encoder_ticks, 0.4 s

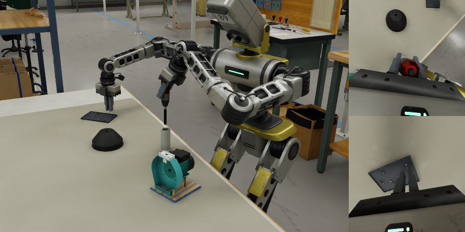R joints 60 93 -71 87 92 -79 -27, 332 -571 50, 0 0 -100, -35 94 0, 10. L joints 81 -2 -60 99 74 -94 20, 359 -149 239, 13 -46 -88, -96 -27 0, 30. Torso joints 315. Base. Camera 1278 920 724, -62 -68 -38, -74 67 1
2731,3110,1237,3036,3100,1150,1745,10,2973,2026,1368,3178,2894,974,2272,30,315,0,0,2048

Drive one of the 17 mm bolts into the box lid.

2717,3103,1225,3034,3099,1175,1747,10,2973,2026,1369,3178,2895,973,2272,20,315,0,0,2048
